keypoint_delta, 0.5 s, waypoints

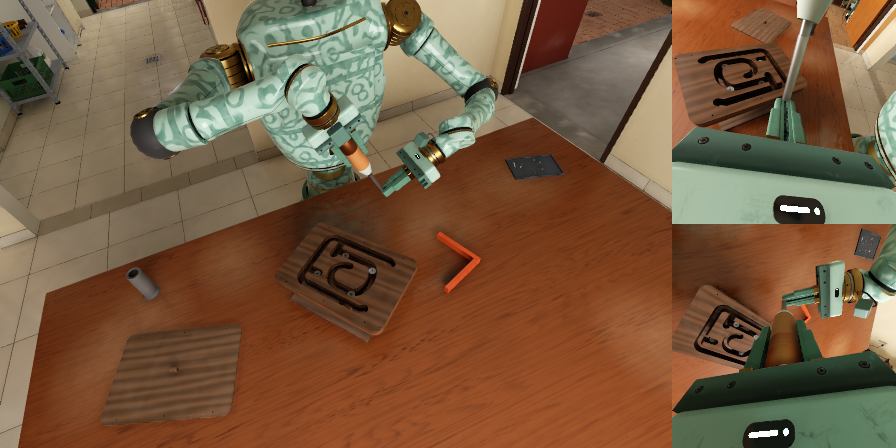R -17 498 630, 39 91 15, 84 -42 34, 34. L 53 638 656, -82 48 -32, -36 0 93, 3. Base. Camera 840, -9 75 65, 99 11 0

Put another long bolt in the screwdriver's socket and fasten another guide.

R501501501509497503492504497 L500504502498498502501498494 B500500500
